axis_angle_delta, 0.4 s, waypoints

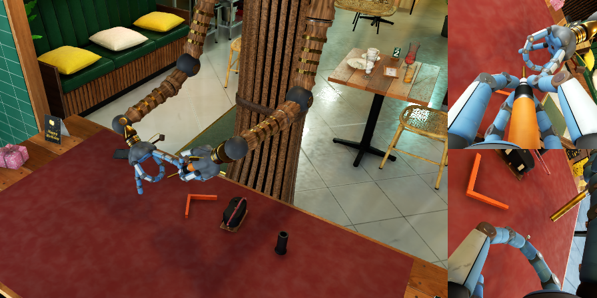R 634 -148 166, 13 77 -63, 98 0 21, 0, tips 0 -8 162, 136 0 166, 0 7 162, -136 0 165. L 633 -11 277, 2 -74 -67, 21 -65 73, 24, tips 0 25 179, 21 1 177, -1 -19 178, -22 -3 177. Base. Camera 1623 720 1267, -70 -40 -58, -52 85 4

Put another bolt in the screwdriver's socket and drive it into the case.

right position: 0.0 0.0 0.0; thumb: 0.0 0.1 0.0; index: 0.0 0.0 0.0; middle: 0.0 -0.1 0.0; ring: 0.0 0.0 0.0
left position: -0.4 -2.9 -2.0; rotation: 0.50 -0.63 0.60 0.3; gripper: 1.0; thumb: 0.0 -2.5 -1.4; index: -3.4 0.0 -2.4; middle: 0.0 3.5 -2.6; ring: 3.5 0.5 -2.5
base: 0.0 0.0 0.0
